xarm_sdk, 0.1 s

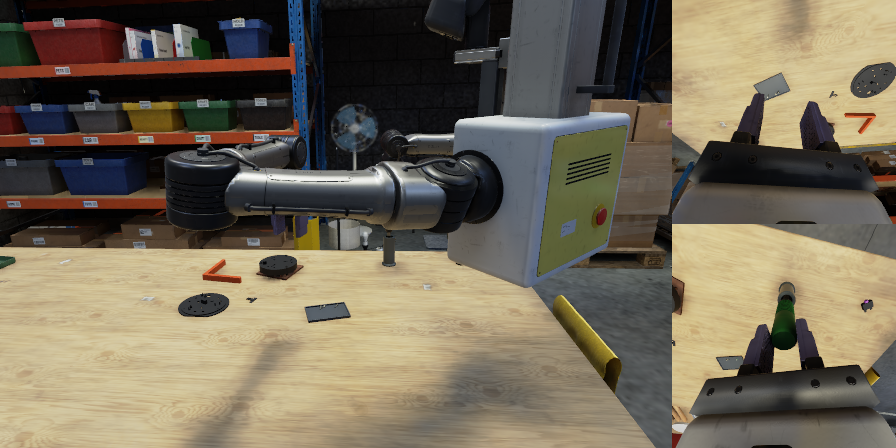R 567 -151 244, 16 -6 -99, -34 -94 0, 30. L 380 330 282, 0 0 -100, 87 50 0, 46. Base. Camera -418 776 583, 77 -56 -31, -59 -81 -3
right.set_servo_cartesian([566.8, -151.4, 244.4, 179.9, -9.9, -20.0])
right.set_gripper_position(273)
left.set_servo_cartesian([380.0, 329.6, 281.8, -179.9, -0.2, 119.9])
left.set_gripper_position(419)
base.move(0.0, 0.0, 0.0)

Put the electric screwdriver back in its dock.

right.set_servo_cartesian([566.6, -151.5, 231.4, 179.9, -9.9, -20.0])
right.set_gripper_position(184)
left.set_servo_cartesian([380.3, 329.5, 281.9, -179.9, -0.2, 119.9])
base.move(0.0, -0.1, 0.0)
